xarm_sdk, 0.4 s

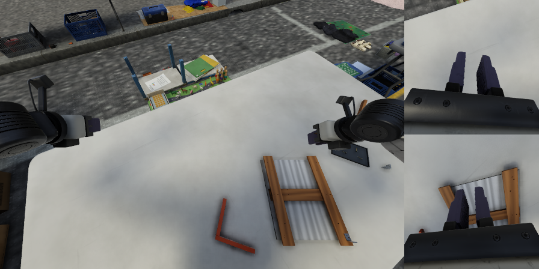R 429 -391 169, 22 1 -97, -10 -99 -3, 14. L 436 330 249, 57 1 -82, 0 -100 0, 21. Base. Head 0 62. Camera 224 0 586, 47 0 -88, 0 -100 0
right.set_servo_cartesian([428.7, -390.6, 169.4, -178.1, -12.8, -6.4])
right.set_gripper_position(125)
left.set_servo_cartesian([436.1, 330.0, 248.6, -179.7, -35.0, 0.1])
left.set_gripper_position(190)
base.move(0.0, 0.0, 0.0)
head.move(0.0, 62.0)

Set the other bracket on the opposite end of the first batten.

right.set_servo_cartesian([418.8, -480.5, 150.0, -176.8, -9.7, -15.7])
right.set_gripper_position(170)
left.set_servo_cartesian([436.0, 329.9, 248.5, -179.7, -35.0, 0.1])
head.move(-0.2, 62.0)
